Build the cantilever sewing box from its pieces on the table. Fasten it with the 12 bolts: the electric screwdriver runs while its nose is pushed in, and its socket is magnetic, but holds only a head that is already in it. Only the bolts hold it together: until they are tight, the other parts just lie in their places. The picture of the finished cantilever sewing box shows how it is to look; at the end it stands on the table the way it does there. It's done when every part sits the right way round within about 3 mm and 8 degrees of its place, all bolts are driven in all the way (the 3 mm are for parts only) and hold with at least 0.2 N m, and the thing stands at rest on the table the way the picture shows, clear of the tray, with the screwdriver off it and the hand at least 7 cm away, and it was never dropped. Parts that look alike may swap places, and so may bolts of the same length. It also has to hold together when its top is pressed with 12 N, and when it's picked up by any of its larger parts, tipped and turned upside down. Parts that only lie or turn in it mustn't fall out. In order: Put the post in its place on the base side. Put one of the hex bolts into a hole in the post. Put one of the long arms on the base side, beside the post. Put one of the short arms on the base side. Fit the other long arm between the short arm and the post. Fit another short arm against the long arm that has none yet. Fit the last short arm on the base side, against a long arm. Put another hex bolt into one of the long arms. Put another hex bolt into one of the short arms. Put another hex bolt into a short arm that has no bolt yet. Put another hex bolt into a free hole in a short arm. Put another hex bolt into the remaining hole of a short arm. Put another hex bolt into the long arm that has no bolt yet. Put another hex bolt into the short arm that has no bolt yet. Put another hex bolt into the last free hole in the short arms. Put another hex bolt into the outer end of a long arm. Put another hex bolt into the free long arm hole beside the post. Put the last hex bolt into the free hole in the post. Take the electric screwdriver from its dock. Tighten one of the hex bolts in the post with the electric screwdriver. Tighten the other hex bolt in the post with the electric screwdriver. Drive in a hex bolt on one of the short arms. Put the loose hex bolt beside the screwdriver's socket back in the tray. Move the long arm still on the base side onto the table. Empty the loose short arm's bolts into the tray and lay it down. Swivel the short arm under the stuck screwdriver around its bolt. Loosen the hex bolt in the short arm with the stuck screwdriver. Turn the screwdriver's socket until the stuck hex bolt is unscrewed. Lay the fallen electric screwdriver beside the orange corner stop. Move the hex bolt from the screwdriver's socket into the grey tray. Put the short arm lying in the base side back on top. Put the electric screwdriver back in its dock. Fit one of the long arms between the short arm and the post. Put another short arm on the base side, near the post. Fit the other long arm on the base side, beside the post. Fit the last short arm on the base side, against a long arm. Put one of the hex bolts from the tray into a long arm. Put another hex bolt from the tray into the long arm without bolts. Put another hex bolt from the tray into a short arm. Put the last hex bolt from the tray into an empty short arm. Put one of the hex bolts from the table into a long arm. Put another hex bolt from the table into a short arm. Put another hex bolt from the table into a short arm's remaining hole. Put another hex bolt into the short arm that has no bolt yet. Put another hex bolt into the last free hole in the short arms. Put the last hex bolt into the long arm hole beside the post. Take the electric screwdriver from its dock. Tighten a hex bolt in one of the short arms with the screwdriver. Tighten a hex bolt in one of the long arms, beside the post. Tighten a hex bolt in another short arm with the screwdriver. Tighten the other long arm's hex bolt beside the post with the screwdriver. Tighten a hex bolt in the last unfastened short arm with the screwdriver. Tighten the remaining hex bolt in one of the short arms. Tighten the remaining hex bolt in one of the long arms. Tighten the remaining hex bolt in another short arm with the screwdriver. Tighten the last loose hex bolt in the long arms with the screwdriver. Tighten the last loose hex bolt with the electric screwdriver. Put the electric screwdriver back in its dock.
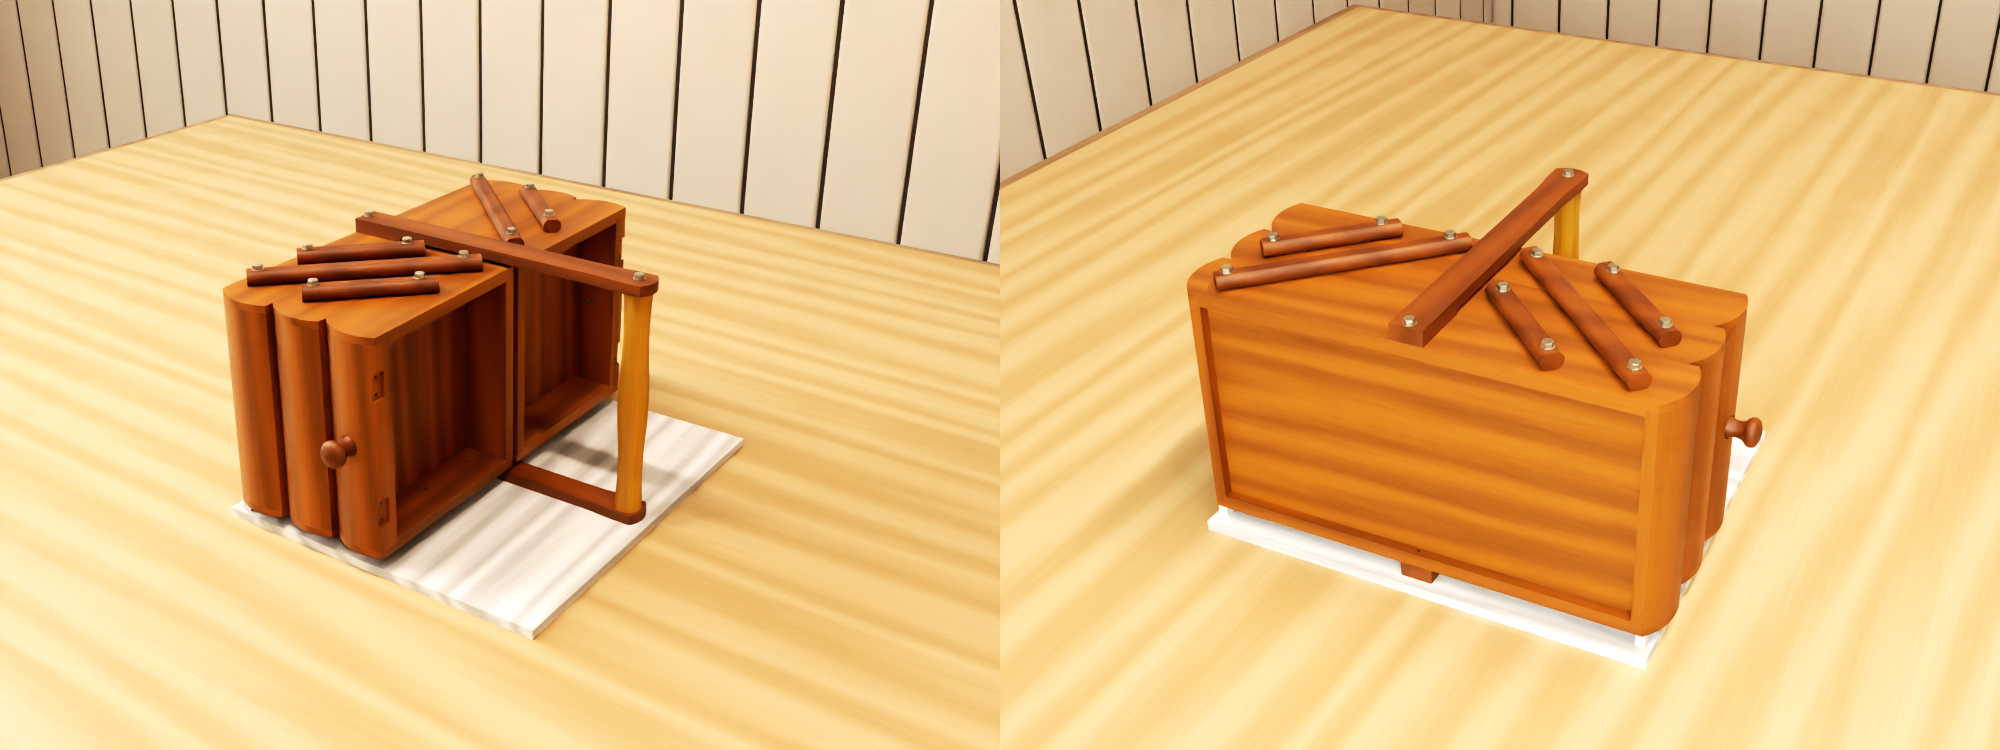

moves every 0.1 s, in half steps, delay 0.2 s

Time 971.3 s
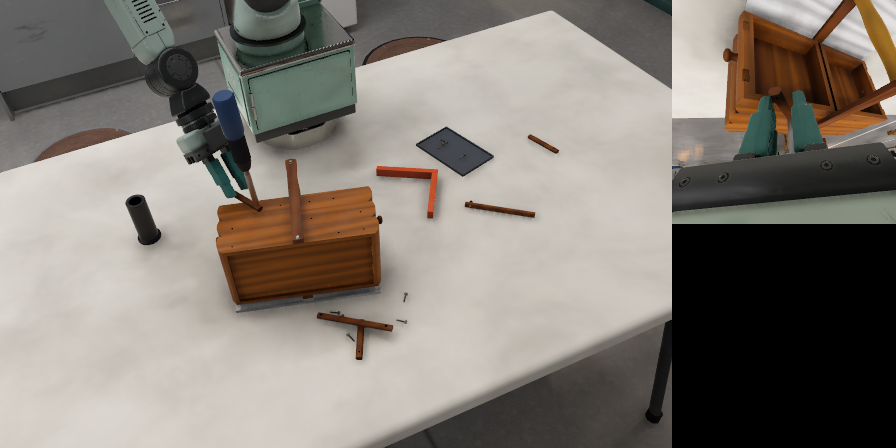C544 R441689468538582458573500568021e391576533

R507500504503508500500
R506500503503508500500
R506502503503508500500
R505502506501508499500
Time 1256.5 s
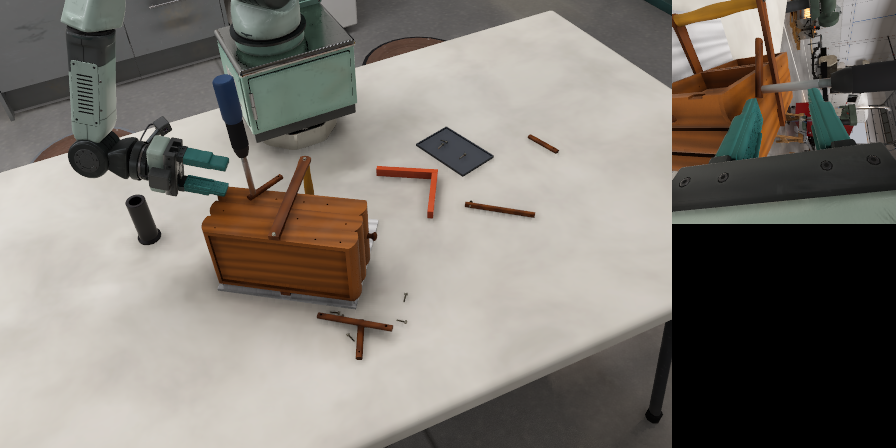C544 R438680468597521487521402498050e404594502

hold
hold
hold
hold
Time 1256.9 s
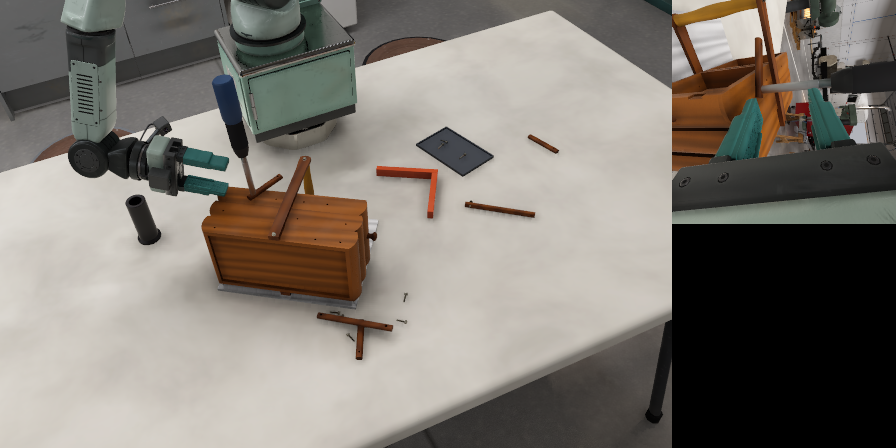C544 R438680468597521487521402498050e404594502

hold
hold
hold
hold
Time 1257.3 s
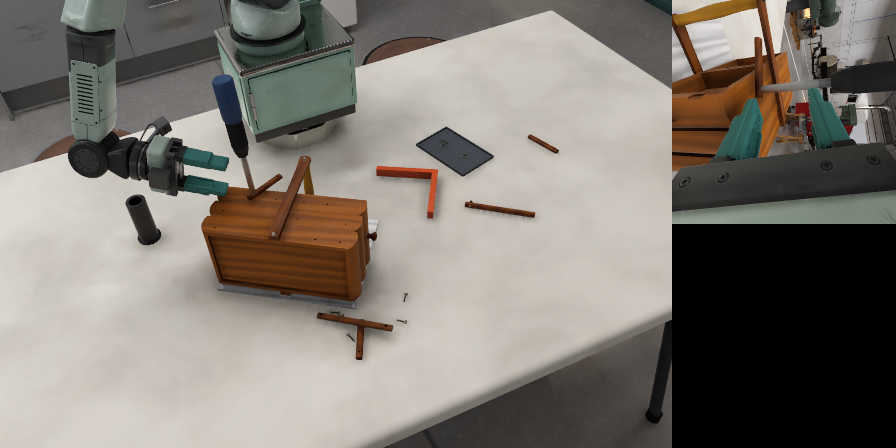C544 R438680468597521487521402498050e404594502

hold
hold
hold
hold
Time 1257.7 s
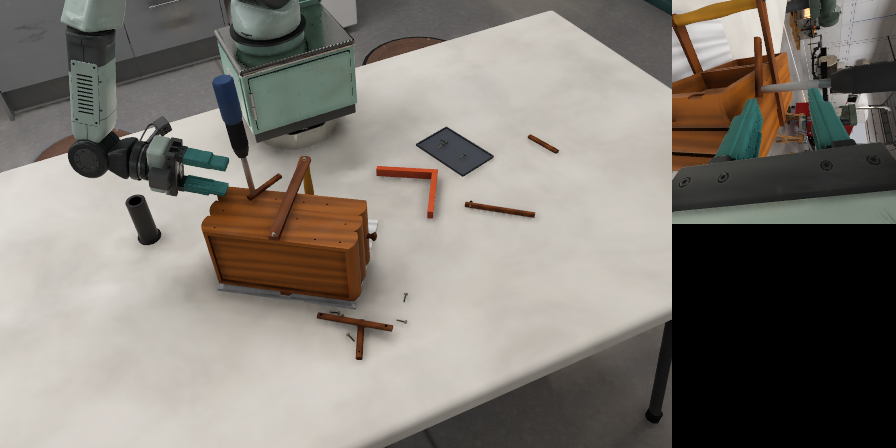C544 R438680468597521487521402498050e404594502

hold
hold
hold
hold
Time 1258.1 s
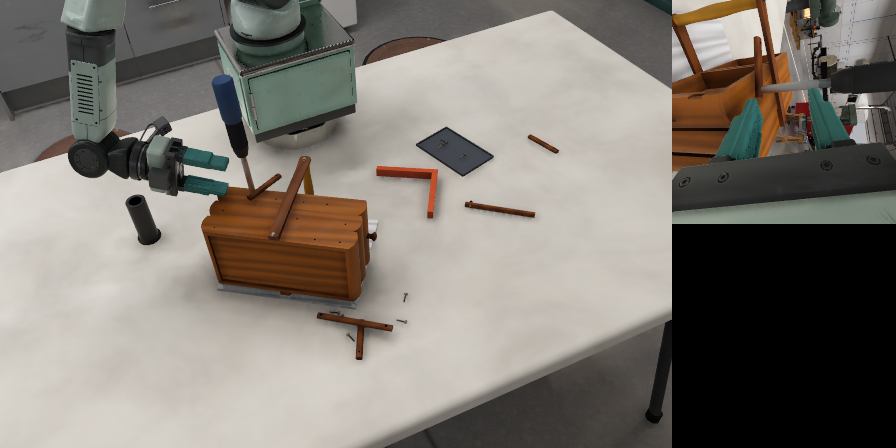C544 R438680468597521487521402498050e404594502

hold
hold
hold
hold
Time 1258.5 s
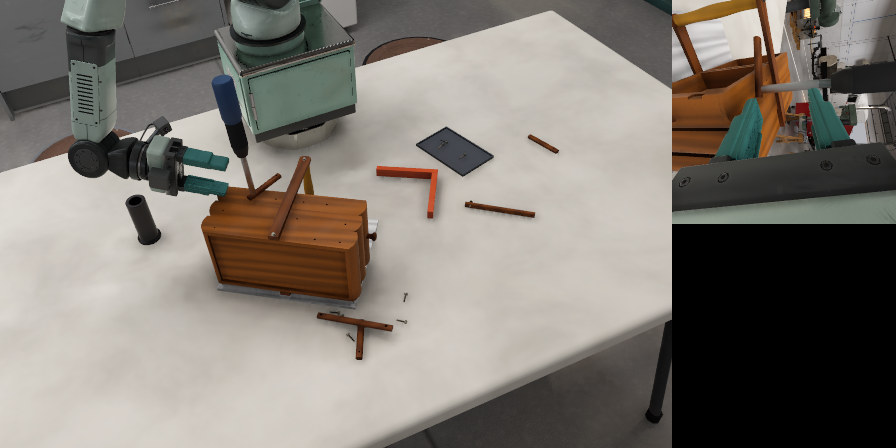C544 R438680468597521487521402498050e404594502

hold
hold
hold
hold
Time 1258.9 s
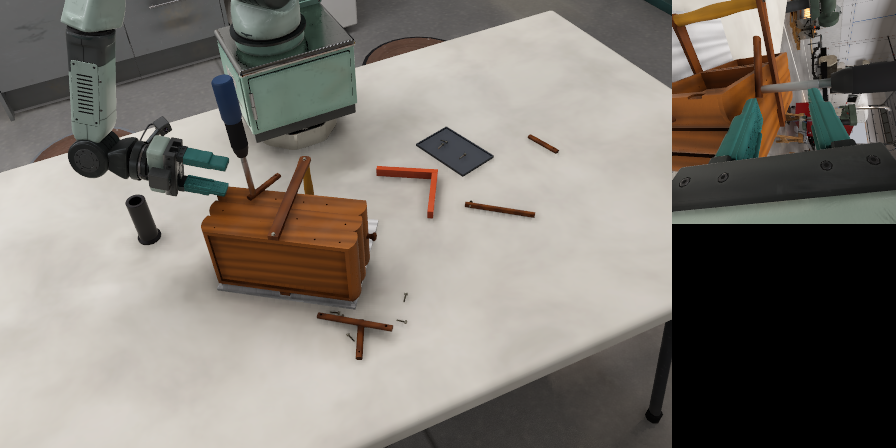C544 R438680468597521487521402498050e404594502

R501500499500500500514
R506500500
R510498502
R513498502
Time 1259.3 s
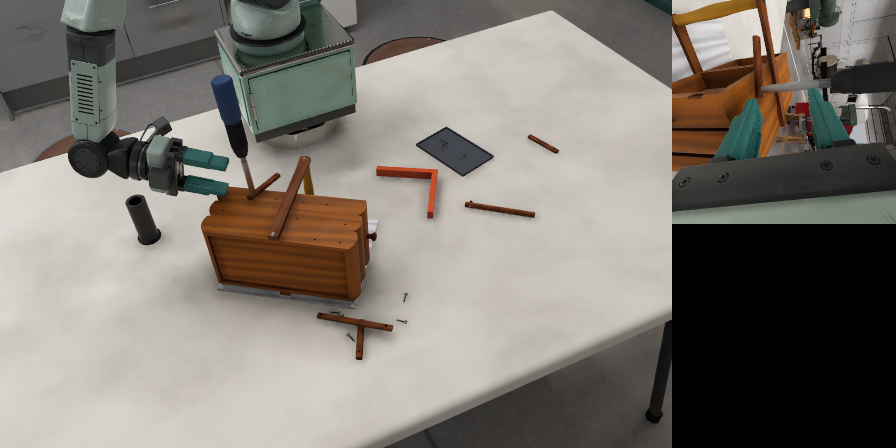C544 R438680468597521487521402498050e405594501

R511498500
R510498502
R507500502
R506500500
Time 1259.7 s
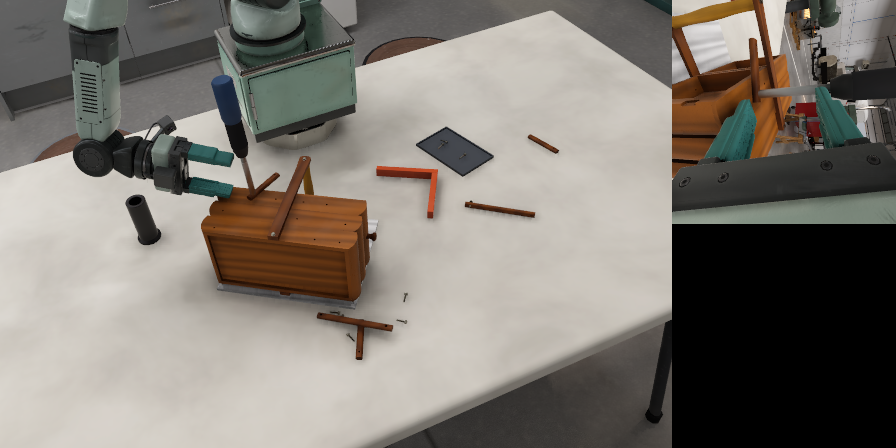C544 R440680468597521487521402498064e406593501

R506500500
R506500500
R504500499
R504500499
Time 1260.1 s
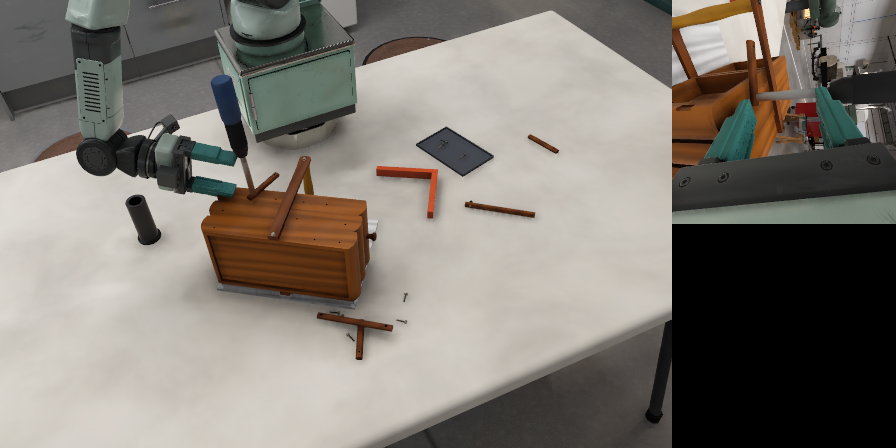C544 R442680468597521487521402498064e406593501

R506500500
R506500500
R504500499
hold
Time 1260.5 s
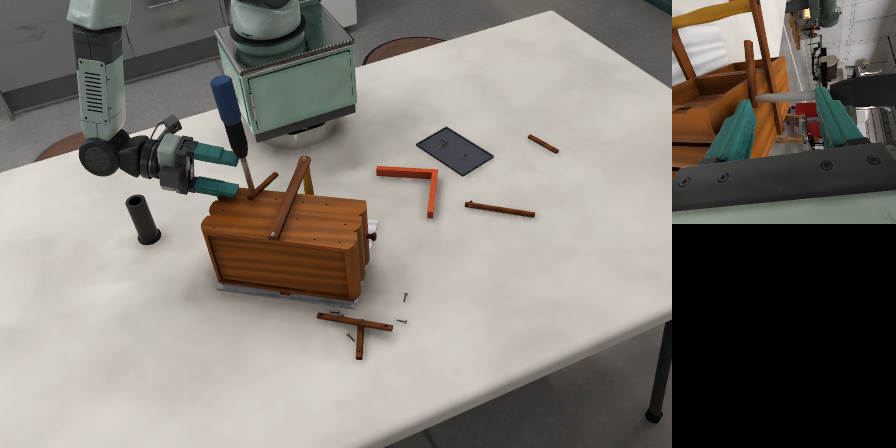C544 R443680468597521487521402498064e407592501

hold
hold
R500500500
hold
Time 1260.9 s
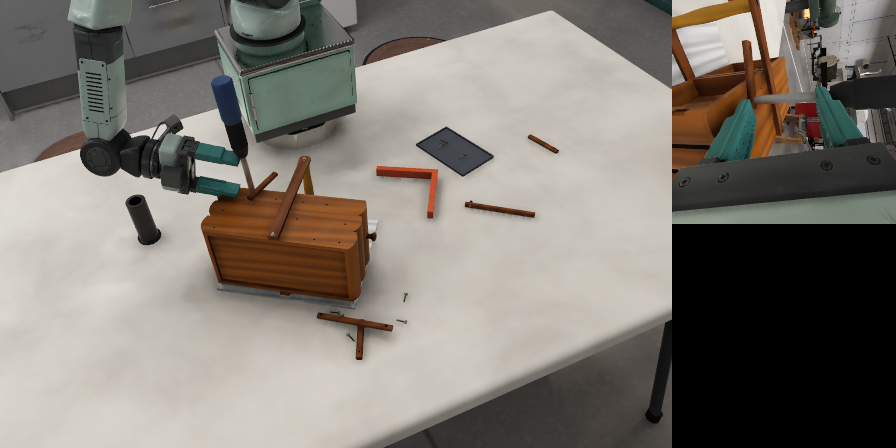C544 R443680468597521487521402498064e407592501

hold
hold
hold
hold
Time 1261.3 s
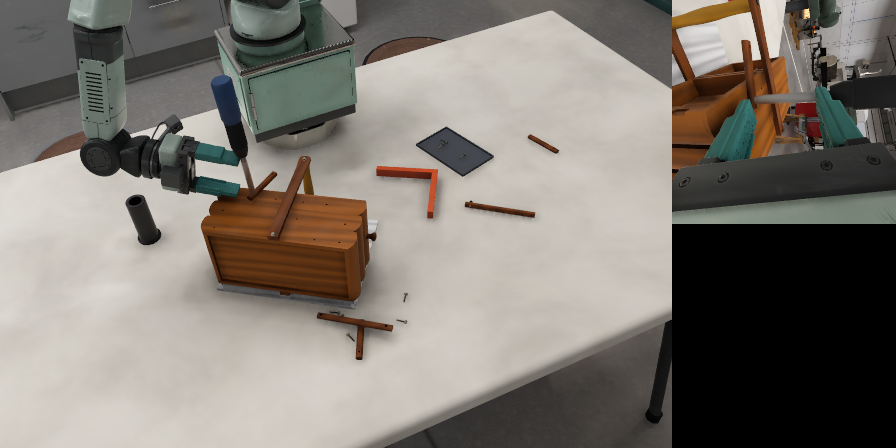C544 R443680468597521487521402498064e407592501

hold
hold
hold
hold
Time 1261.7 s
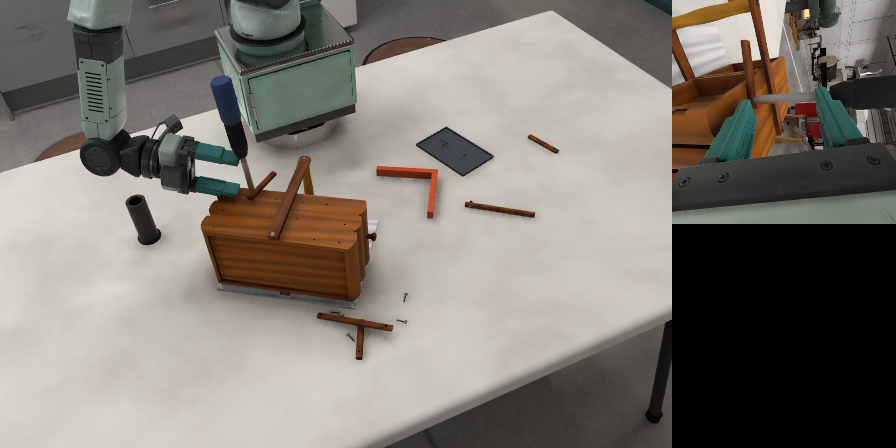C544 R443680468597521487521402498064e407592501

hold
hold
hold
hold
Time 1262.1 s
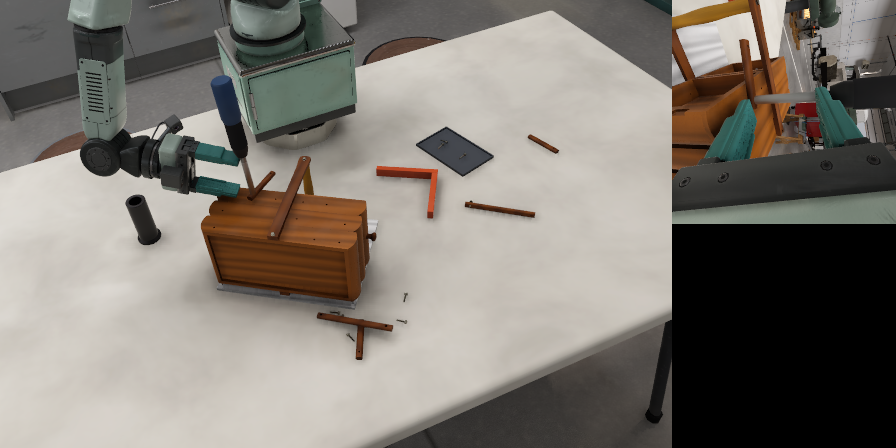C544 R443680468597521487521402498064e407592501

hold
hold
hold
hold
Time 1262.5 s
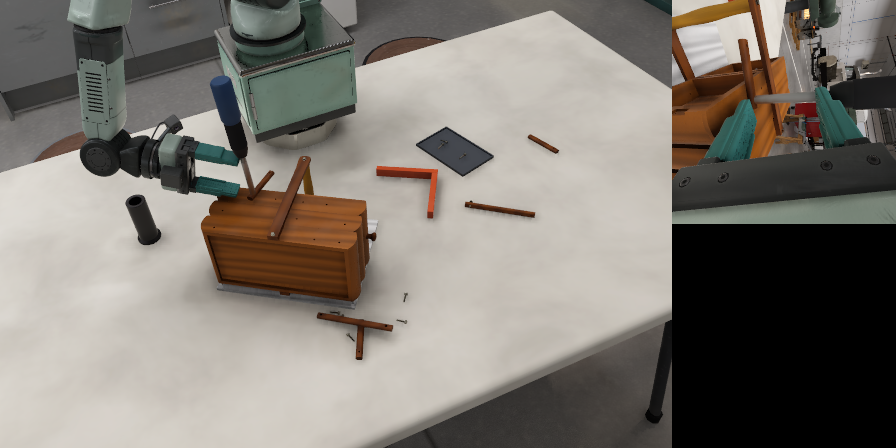C544 R443680468597521487521402498064e407592501

hold
hold
hold
hold
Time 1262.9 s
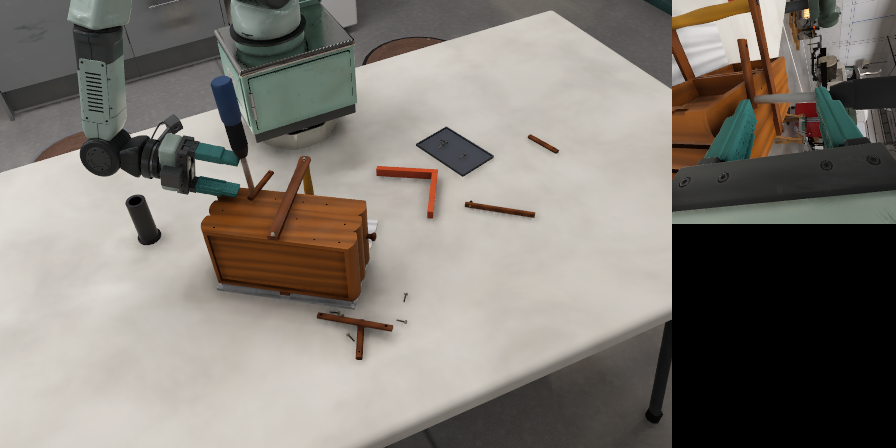C544 R443680468597521487521402498064e407592501

hold
hold
hold
hold
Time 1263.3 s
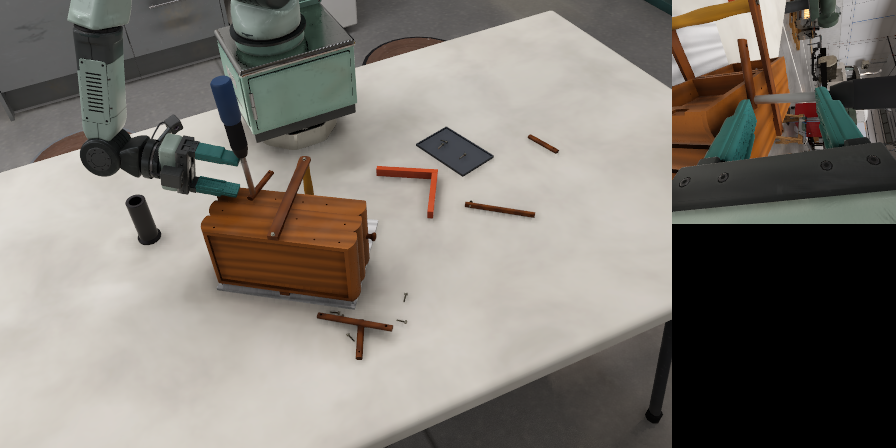C544 R443680468597521487521402498064e407592501

hold
hold
hold
hold
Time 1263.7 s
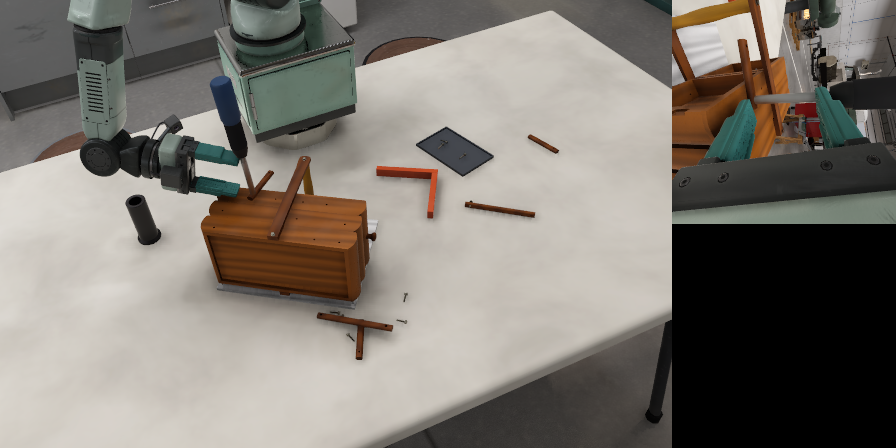C544 R443680468597521487521402498064e407592501

hold
hold
hold
hold
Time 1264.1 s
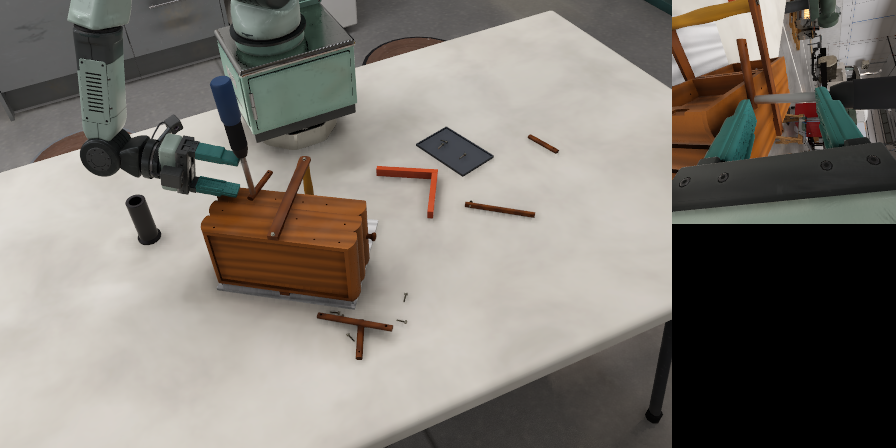C544 R443680468597521487521402498064e407592501

hold
hold
hold
hold
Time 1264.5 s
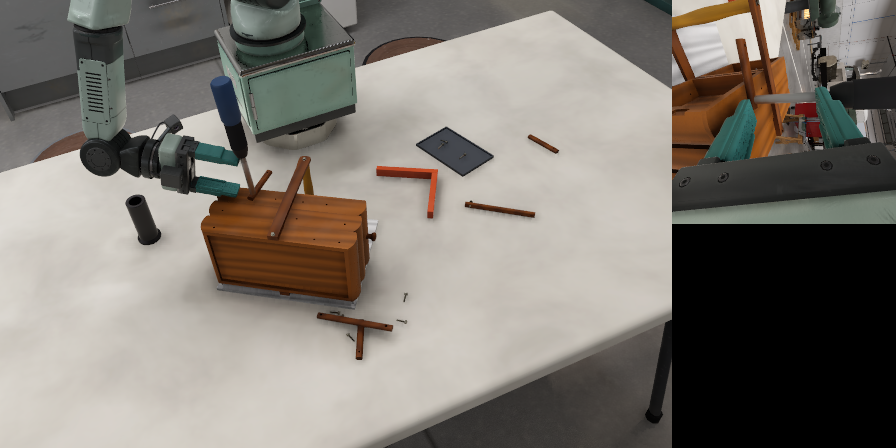C544 R443680468597521487521402498064e407592501

hold
hold
hold
hold
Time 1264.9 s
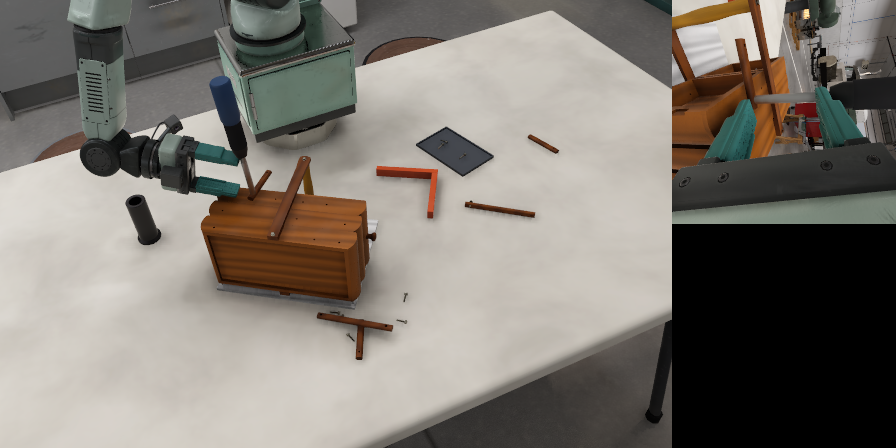C544 R443680468597521487521402498064e407593501

hold
hold
hold
hold
